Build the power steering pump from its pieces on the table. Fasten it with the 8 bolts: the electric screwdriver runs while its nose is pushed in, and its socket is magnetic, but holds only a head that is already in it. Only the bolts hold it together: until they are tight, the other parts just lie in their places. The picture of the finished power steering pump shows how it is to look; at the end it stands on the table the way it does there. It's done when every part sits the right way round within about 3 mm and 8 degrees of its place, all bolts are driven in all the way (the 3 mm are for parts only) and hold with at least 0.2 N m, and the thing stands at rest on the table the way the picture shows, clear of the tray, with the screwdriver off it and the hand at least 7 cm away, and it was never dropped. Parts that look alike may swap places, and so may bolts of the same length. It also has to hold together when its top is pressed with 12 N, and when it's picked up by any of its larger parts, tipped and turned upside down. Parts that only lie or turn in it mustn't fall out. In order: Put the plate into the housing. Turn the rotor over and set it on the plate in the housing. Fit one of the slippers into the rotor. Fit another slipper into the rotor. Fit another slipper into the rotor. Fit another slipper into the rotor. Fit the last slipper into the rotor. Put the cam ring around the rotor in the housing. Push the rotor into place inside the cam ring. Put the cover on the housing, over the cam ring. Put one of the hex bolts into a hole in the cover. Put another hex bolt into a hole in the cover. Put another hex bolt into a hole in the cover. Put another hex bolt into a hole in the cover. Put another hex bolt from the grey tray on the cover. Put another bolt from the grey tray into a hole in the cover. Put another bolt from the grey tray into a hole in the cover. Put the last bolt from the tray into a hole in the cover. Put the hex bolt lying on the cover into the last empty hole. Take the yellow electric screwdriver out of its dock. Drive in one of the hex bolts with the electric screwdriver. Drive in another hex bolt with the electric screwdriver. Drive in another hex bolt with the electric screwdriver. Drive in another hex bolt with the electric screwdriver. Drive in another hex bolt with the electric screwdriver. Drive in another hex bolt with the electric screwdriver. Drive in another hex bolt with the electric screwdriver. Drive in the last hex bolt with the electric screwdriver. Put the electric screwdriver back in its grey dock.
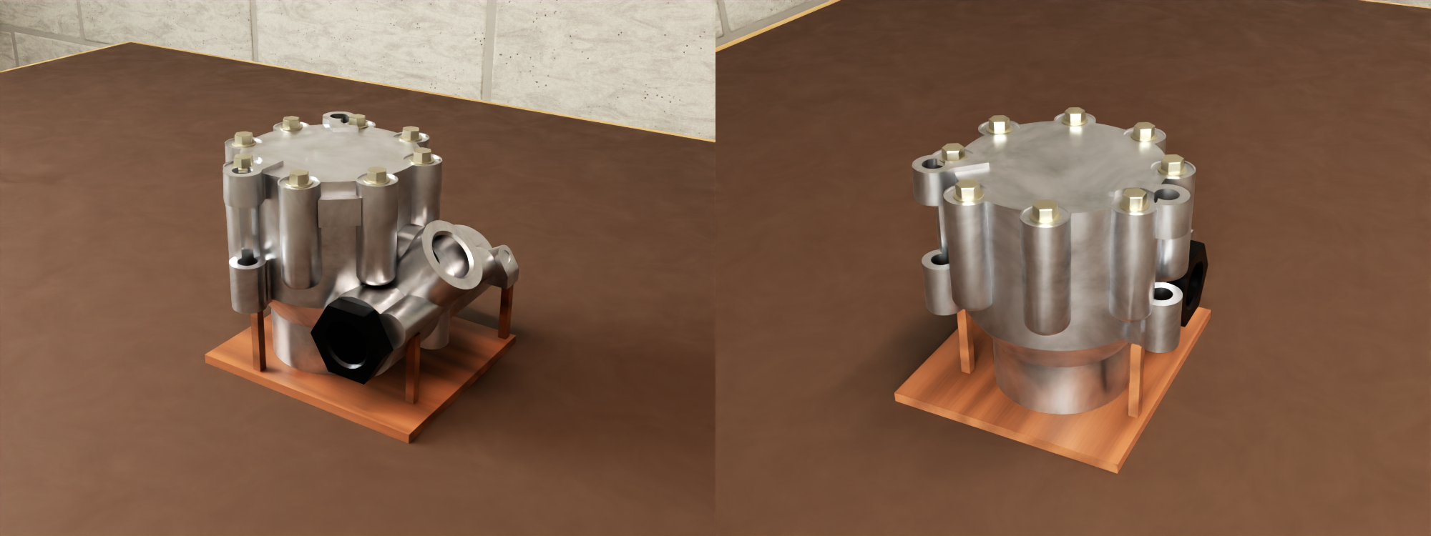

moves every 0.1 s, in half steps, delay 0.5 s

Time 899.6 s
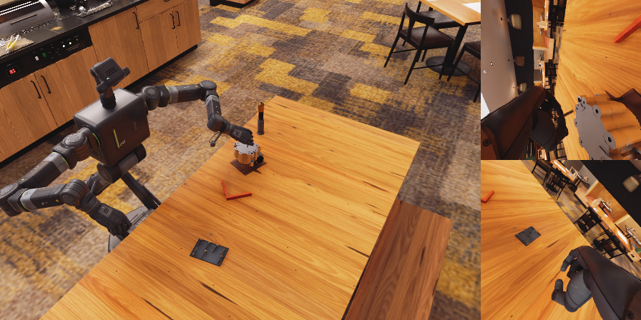C542 R384767454500600499598500479008t518531606i518564608m507544574r490540566l479539560e288743471 L508796618547570554422504563000t518463606i519448608m507455563r490457556l478458551e447759686

L500518502
hold
hold
hold
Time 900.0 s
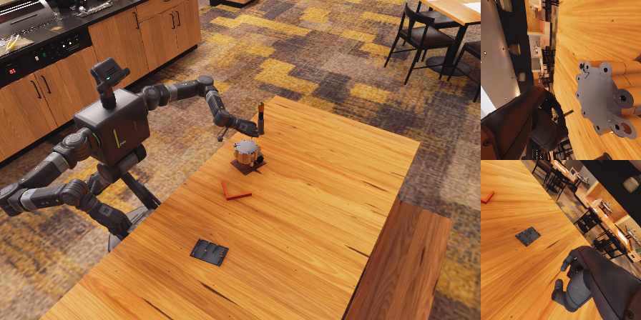C542 R384767455500600499598499479008t518531606i518564608m507544574r490540566l479539560e288743471 L512798634541567562416500555000t518463606i519448608m507455563r490457556l478458551e444757691

hold
hold
hold
hold
hold
